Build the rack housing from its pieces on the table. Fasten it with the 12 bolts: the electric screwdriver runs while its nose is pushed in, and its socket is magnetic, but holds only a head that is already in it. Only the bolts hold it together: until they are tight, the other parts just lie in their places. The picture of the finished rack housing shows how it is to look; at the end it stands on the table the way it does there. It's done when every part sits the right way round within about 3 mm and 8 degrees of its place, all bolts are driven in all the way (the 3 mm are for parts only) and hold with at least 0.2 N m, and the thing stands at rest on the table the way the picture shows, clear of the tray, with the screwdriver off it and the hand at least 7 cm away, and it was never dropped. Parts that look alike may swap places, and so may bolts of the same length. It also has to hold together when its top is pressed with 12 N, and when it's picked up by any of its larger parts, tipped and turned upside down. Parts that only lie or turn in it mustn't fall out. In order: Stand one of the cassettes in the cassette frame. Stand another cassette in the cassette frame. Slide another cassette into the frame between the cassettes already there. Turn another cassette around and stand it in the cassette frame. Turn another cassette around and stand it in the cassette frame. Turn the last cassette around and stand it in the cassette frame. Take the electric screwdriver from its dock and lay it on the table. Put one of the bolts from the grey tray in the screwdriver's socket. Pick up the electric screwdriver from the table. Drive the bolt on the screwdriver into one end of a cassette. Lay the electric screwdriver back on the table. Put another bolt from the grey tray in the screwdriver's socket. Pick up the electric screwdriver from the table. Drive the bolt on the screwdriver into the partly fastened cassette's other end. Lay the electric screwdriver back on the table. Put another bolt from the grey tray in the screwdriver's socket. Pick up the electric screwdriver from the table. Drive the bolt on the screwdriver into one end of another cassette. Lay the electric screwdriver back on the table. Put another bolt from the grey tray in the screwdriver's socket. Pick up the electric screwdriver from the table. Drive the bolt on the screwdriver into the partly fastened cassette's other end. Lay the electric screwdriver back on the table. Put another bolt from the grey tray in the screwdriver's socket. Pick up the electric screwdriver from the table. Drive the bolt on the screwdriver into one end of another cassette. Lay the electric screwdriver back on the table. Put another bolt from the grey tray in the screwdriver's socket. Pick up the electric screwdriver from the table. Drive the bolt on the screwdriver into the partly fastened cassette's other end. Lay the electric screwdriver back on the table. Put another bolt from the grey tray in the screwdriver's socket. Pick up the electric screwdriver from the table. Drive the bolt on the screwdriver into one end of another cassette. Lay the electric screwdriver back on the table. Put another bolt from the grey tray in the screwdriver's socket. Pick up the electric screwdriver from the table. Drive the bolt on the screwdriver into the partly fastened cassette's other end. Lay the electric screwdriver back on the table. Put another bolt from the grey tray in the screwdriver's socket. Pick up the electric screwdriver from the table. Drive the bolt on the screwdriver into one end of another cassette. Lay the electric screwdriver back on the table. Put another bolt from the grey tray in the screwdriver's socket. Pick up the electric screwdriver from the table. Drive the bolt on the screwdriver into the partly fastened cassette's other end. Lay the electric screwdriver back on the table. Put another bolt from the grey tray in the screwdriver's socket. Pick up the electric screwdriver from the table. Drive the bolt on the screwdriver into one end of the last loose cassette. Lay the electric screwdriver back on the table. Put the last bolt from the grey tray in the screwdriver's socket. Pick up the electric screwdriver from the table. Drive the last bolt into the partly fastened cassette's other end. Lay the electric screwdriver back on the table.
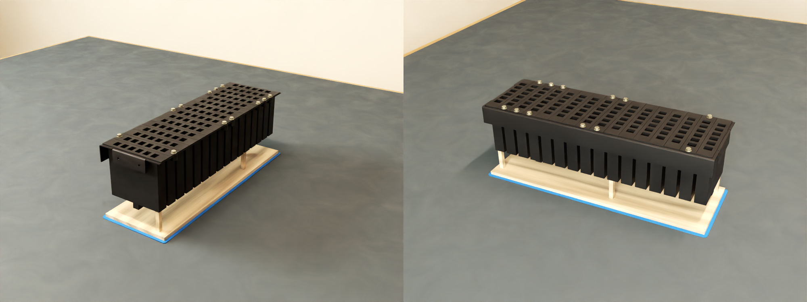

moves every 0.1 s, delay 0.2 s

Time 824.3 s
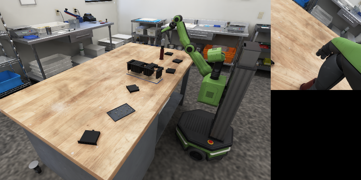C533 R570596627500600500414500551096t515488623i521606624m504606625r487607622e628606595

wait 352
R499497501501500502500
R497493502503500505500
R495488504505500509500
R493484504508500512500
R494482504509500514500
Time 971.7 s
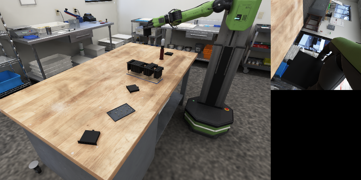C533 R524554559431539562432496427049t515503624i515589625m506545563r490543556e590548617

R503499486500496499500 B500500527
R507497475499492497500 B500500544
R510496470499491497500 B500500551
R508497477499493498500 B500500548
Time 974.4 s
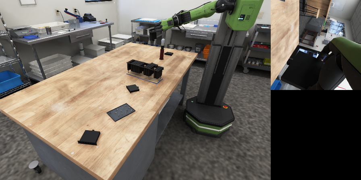C533 R532554528422538549446496416049t515503624i515589625m506545563r490543556e587548596

R501480500500501501500
R500490501
hold
hold
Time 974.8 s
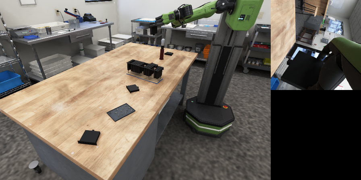C533 R532544527422537550444495417049t515503624i515589625m506545563r490543556e586548592

hold
R501499500
R501501500
R501507500e500508500
R500516500e500517499
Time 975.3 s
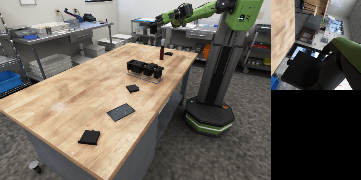C533 R532543527422536551444495417049t515503624i515589625m506545563r490543556e586548592

R500523500e500525499
R500527500e500529499
R500529500e500532499
R501530500e500535499
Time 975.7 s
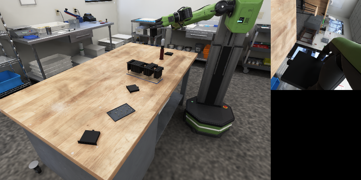C533 R532550527422537551444495417049t515503624i515589625m506545563r490543556e586554592

R501529500e499536498
R500525500e499534498
R500519501e498530497
R501512501e498523497
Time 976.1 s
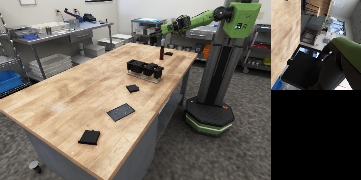C533 R532563527422537550444496417049t515503624i515589625m506545563r490543556e586565593

Re499514497
hold
hold
hold
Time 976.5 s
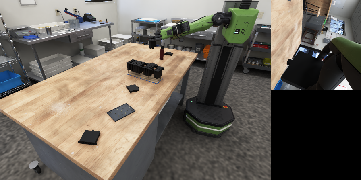C533 R532569527422537551444495417049t515503624i515589625m506545563r490543556e586573592

hold
hold
R500503500
R500509500e500510500
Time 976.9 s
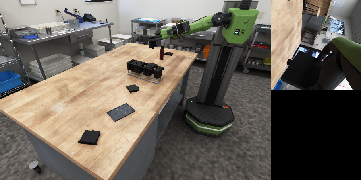C533 R532568527422536551444495417049t515503624i515589625m506545563r490543556e586573592

R500517500e500520499
R500524500e500527498
R500528500e500529499
R501530500e500533499
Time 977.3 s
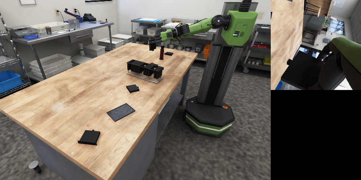C533 R532574527422536551444495417049t515503624i515589625m506545563r490543556e586577592

R501530500e500535499
R500529500500500501500e499536498
R500524500e499534498
R501518501e498529497
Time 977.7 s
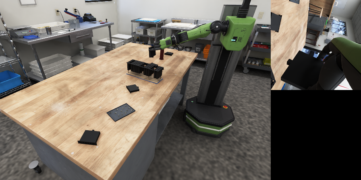C533 R532587527422537550444496417049t515503624i515589625m506545563r490543556e586588593

R501510501e498521498
hold
hold
hold
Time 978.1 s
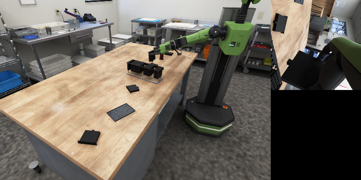C533 R532594527422536551444495417049t515503624i515589625m506545563r490543556e586597593

hold
hold
R500501500
R503511504500501500500
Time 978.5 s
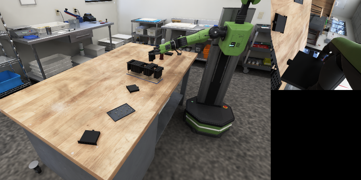C533 R532594527422536551444495417049t515503624i515589625m506545563r490543556e586598592

R505523508500503499500
R504525509
R502519507500502499500
R502510504
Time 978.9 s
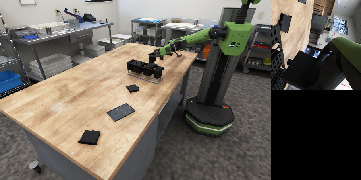C533 R534600530423537552442496418049t515503624i515589625m506545563r490543556e586597595

R501503501
hold
hold
hold
hold
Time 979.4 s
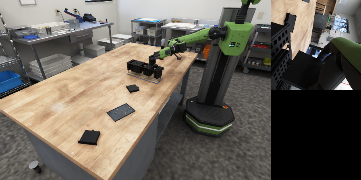C533 R534604531424538553441496419049t515503624i515589625m506545563r490543556e586596598

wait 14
R501502500
R502504499500500499500
R502505499
R502506499
R501506499500499500500e501503501
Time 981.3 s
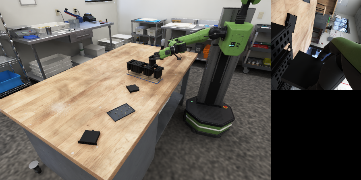C533 R534605531424538553441496419049t515503624i515589625m506545563r490543556e587597598

R500504499499499499500
R500502500
R501504500
R501504499
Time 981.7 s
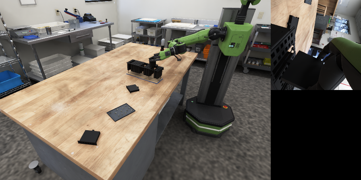C533 R534607531424539552442496419049t515503624i515589625m506545563r490543556e587598598

R501503499500500499500
R502501499499500499500
R502500500498500500500
R502500501497500501500
